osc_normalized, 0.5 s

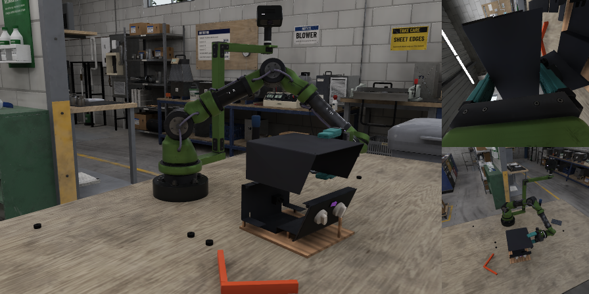R 437 51 173, 1 -100 0, 0 0 -100, 88. Camera 821 -805 378, -62 76 -20, 77 64 0

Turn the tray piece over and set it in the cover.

[-0.005, 0.000, -0.153, 0.000, 0.000, 0.000, -0.67]
